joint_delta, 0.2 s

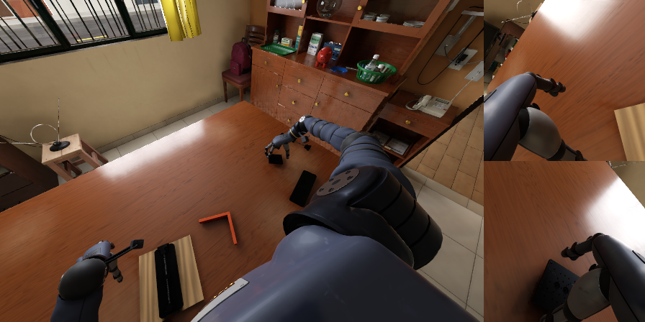R joints 23 66 -37 48 122 -68 -84, 428 -567 50, -11 11 -99, 73 69 0, 90, tips 15 -7 124, 23 96 127, 6 100 125, -10 40 66, -22 39 60. L joints 2 24 -25 121 -5 -87 30, 442 217 80, -3 20 -98, -100 -5 2, 96, tips 15 12 123, 23 -104 125, 7 -106 126, -10 -40 66, -21 -39 60. Torso joints 750. Base. Head -40 50. Camera 109 -50 697, 49 -41 -77, -64 -77 0

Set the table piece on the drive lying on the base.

R515469498455485487465501t500500500i501504498m500500500r500500499l500500500 L499501500501500500500500t500500500i500498499m500500500r500500500l499501500 B500500500 E500500
